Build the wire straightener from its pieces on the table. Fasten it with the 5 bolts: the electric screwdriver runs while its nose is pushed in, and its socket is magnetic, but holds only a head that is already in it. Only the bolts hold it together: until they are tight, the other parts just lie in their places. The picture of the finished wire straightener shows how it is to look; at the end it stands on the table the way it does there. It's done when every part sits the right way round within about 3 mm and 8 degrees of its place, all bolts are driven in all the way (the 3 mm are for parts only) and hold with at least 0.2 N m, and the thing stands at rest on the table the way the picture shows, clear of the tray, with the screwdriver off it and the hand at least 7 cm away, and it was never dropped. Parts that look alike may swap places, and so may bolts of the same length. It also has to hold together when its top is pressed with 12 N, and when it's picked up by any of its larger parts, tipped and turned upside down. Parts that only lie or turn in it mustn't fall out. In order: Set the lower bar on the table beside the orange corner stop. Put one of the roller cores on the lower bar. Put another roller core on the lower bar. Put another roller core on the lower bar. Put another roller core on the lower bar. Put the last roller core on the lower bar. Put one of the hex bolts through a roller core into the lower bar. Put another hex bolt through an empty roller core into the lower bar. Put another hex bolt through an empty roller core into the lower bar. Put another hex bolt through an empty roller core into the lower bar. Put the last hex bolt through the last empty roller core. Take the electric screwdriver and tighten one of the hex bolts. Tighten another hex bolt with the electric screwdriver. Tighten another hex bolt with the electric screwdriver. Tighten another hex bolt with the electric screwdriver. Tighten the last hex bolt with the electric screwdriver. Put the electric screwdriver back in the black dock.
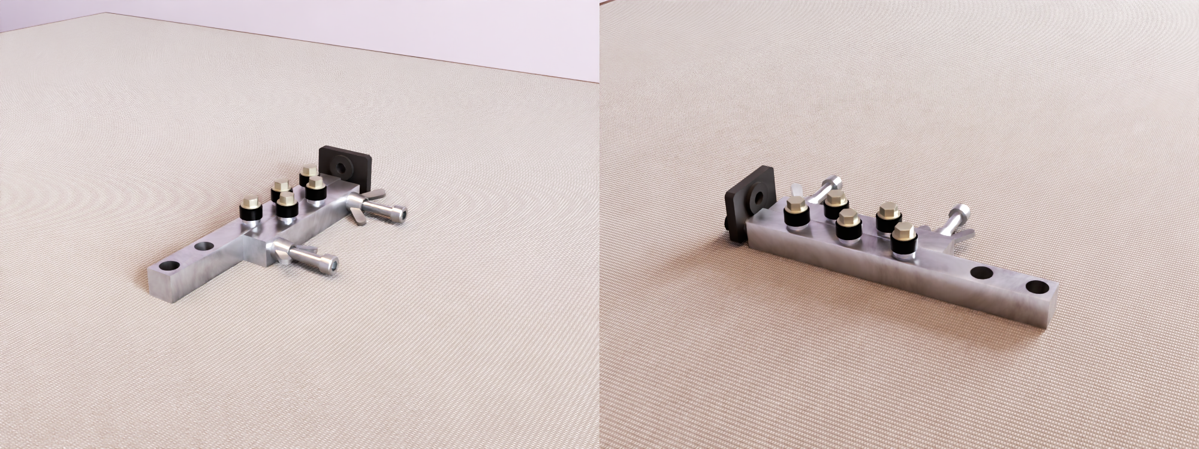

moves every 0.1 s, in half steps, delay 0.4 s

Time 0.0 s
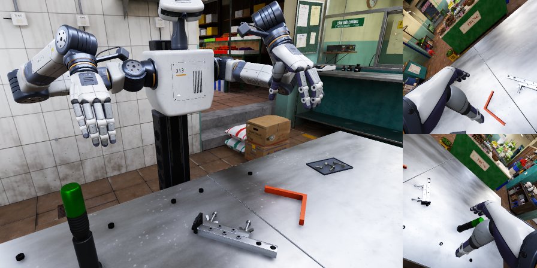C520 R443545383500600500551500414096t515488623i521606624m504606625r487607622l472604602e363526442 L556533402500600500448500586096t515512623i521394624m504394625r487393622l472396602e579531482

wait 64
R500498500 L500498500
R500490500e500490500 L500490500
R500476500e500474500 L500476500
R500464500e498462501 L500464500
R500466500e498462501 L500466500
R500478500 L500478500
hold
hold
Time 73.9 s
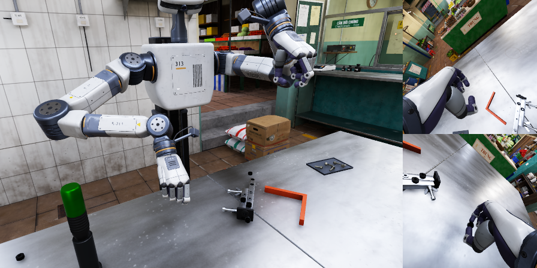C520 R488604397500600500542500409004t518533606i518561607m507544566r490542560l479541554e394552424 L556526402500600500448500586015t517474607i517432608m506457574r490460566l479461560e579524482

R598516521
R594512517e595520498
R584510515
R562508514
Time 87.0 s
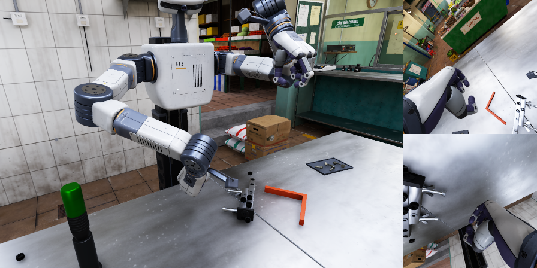C520 R500599416528537589444581484002t518535606i518559608m507544574r490540566l479539560e428535409 L556526402500600500448500586015t517474607i517432608m506457574r490460566l479461560e579524482

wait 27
R492498498497500499500
R471496489496502497500
R445492478495504496500t500499500i500501500
R421490468488508491500
R407488460481510486500t500498500i500502500
R403494457477510483500
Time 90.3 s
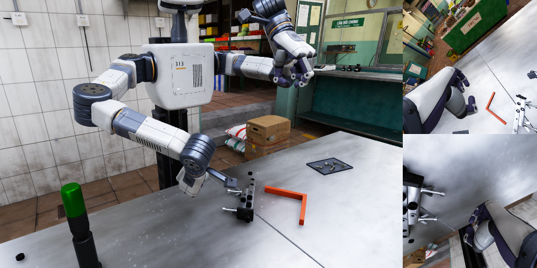C520 R498599415529538588444581483002t518535606i518559608m507544574r490540566l479539560e424534409 L556526402500600500448500586015t517474607i517432608m506457574r490460566l479461560e579524482

R403498457473510480500t500497500i500503500e389476539
R403502457471510481500
R405504456469510485500t500497500i499503500
R405508456464508488500
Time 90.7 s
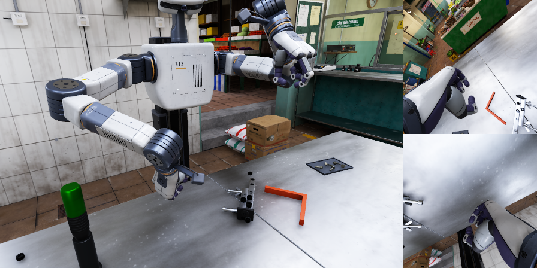C520 R480598407539545580451584476004t517533606i518561608m507544574r490540566l479539560e403531413 L556526402500600500448500586015t517474607i517432608m506457574r490460566l479461560e579524482

R409508459463504491500t500497501i499503500
R410508461463502495500i500502500
R409508459461502499500t500497500i500503500
R412508461461500503500
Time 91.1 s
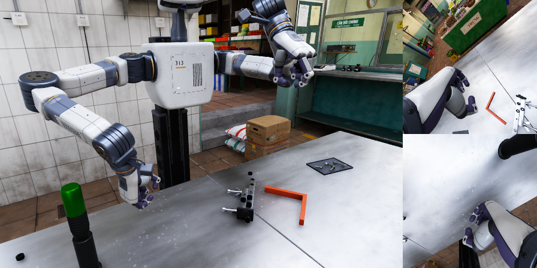C520 R460599397549557565459582460009t517530606i518564608m507544574r490540566l479539560e382526424 L556526402500600500448500586015t517474607i517432608m506457574r490460566l479461560e579524483

R413506463462496505500
R412506461462492510500
R412508460464488513500
R412510461465486515500
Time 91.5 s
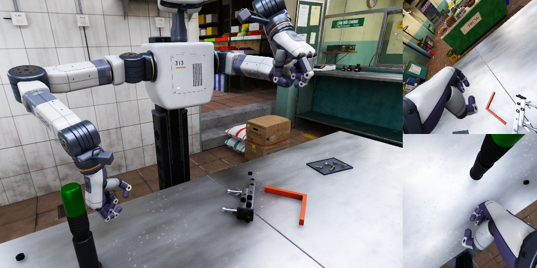C520 R440601388551573547460568439014t518527606i517567608m507544574r490540566l479539560e368523435 L556526402500600500448500586015t517474607i517432608m506457574r490460566l479461560e579524483

R411512462468486517500
R409514459469486519500
R411514455471486523500
R413516454472484524500
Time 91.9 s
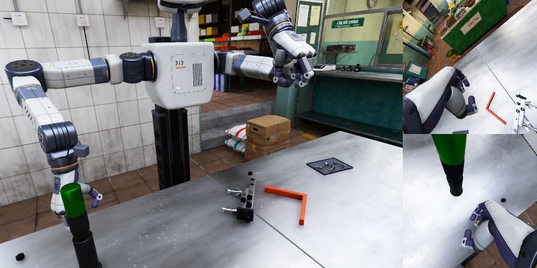C520 R421603379541587529461545420014t518527606i517568608m507544574r490540566l479539560e361520444 L556526402500600500448500586015t517474607i517432608m506457574r490460566l479461560e579524483

R416516460475484525500
R412516461478484526500
R413516463482486526500
R420516467486490524500
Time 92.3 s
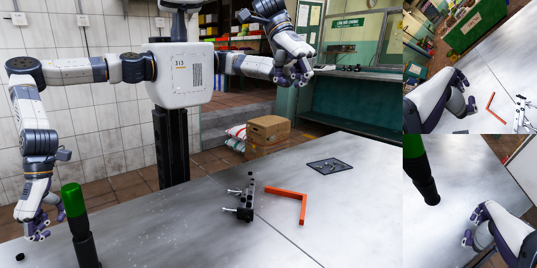C520 R402607369524596514466521409014t518527606i517568608m507544574r490540566l479539560e359518448 L556526402500600500448500586015t517474607i517432608m506457574r490460566l479461560e579524483

R429514471488492520500
R448512476
R466508484497500504500
R484502491
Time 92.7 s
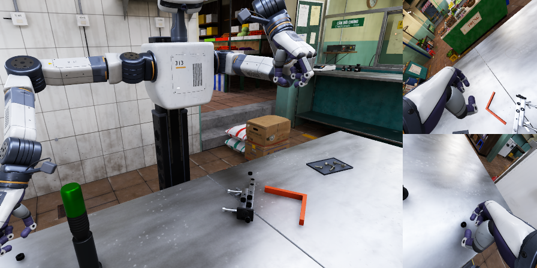C520 R383610361505600502473503404014t518527606i517568608m507544574r490540566l479539560e358518449 L556526402500600500448500586015t517474607i517432608m506457574r490460566l479461560e579524482

hold
hold
hold
hold
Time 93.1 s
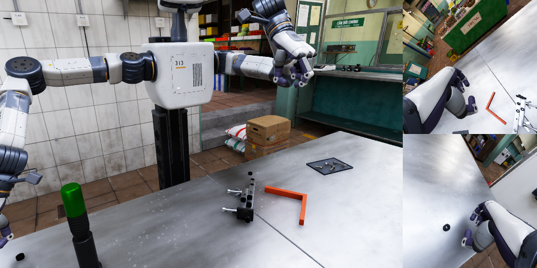C520 R375612357500600499475499403014t518527606i517568608m507544574r490540566l479539560e359519448 L556526402500600500448500586015t517474607i517432608m506457574r490460566l479461560e579524482

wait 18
R494500501
R472496499
R447496499
R423500497
R415504495
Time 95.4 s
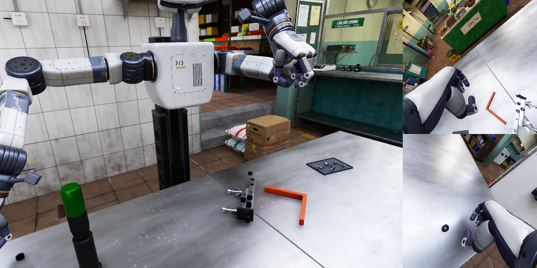C520 R375612357500600499475499403014t518527606i517568608m507544574r490540566l479539560e359519448 L556526402500600500448500586015t517474607i517432608m506457574r490460566l479461560e579524482

R427508492
R452508492
R478504494
hold
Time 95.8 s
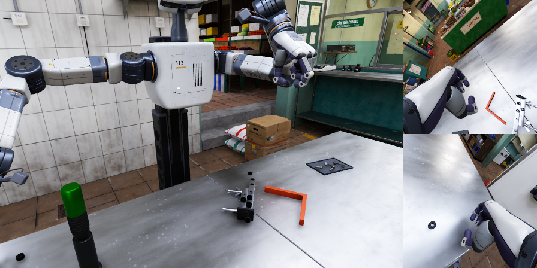C520 R362611357500600499475499403014t518527606i517568608m507544574r490540566l479539560e358518449 L556526402500600500448500586015t517474607i517432608m506457574r490460566l479461560e579524482

hold
hold
hold
hold
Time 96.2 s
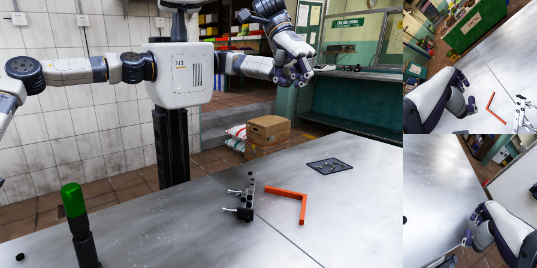C520 R354613355500600499475499403014t518527606i517568608m507544574r490540566l479539560e359519448 L556526402500600500448500586015t517474607i517432608m506457574r490460566l479461560e579524482

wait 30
R503500501
R523498504
R546496504
R568494503
R579494502502500499500
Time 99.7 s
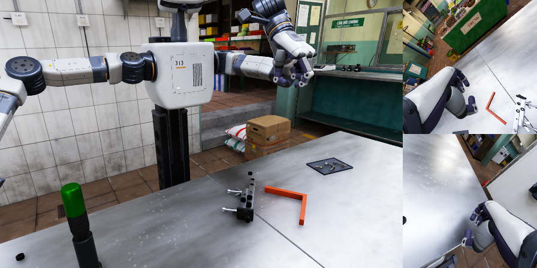C520 R354613355500600499475499403014t518527606i517568608m507544574r490540566l479539560e359519448 L556526402500600500448500586015t517474607i517432608m506457574r490460566l479461560e579524482

R570498503
R549502502
R524502503
hold
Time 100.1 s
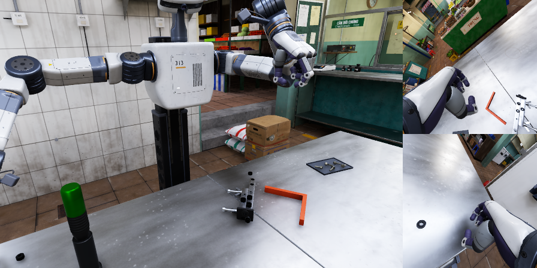C520 R366611356500600499475499403014t518527606i517568608m507544574r490540566l479539560e359518448 L556526402500600500448500586015t517474607i517432608m506457574r490460566l479461560e579524482

hold
hold
hold
hold
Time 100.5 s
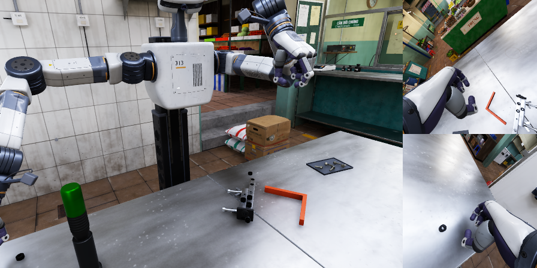C520 R373612357500600500475500403014t518527606i517568608m507544574r490540566l479539560e359519447 L556526402500600500448500586015t517474607i517432608m506457574r490460566l479461560e579523482

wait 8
R503500501
R519500505
R538500511
R551506513
R552512512
R547520511
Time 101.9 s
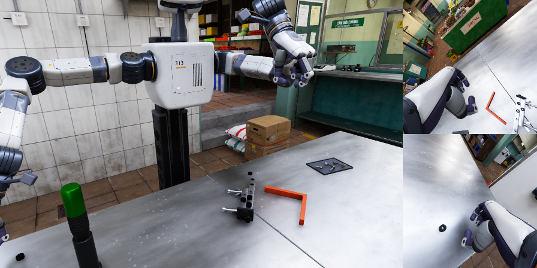C520 R373612357500600500475500403014t518527606i517568608m507544574r490540566l479539560e359519447 L556526402500600500448500586015t517474607i517432608m506457574r490460566l479461560e579524482

R536524512
R521526509
R507522505
R501514502
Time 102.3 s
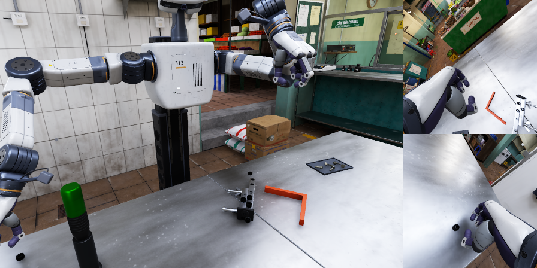C520 R384613359500600500475500403014t518527606i517568608m507544574r490540566l479539560e360520446 L556526402500600500448500586015t517474607i517432608m506457574r490460566l479461560e579524482

hold
hold
hold
hold
